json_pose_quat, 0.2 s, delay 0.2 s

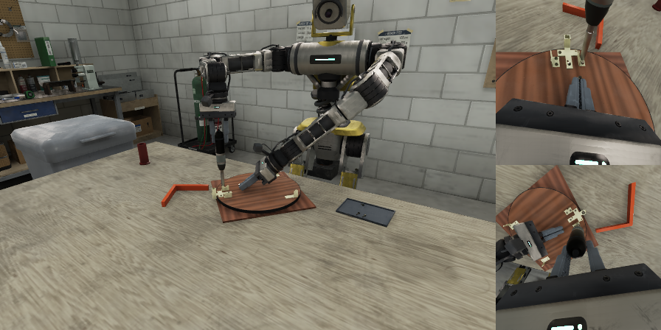R 516 -220 204, 5 2 -100, 44 -90 0, 30. L 493 -153 34, 36 -70 -62, -90 -44 -1, 2. Base. Camera 1280 328 481, -80 -47 -37, -49 87 -4
{"right": {"position": [0.516, -0.220, 0.204], "rotation": [0.005, -0.974, -0.225, -0.026], "gripper": 0.030}, "left": {"position": [0.493, -0.153, 0.034], "rotation": [0.226, 0.762, -0.477, 0.376], "gripper": 0.002}, "base": [0.000, 0.000, 0.000]}

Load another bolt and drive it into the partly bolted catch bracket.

{"right": {"position": [0.526, -0.221, 0.202], "rotation": [0.003, -0.974, -0.224, 0.017], "gripper": 0.000}, "left": {"position": [0.488, -0.151, 0.015], "rotation": [0.223, 0.769, -0.482, 0.357], "gripper": 0.000}}
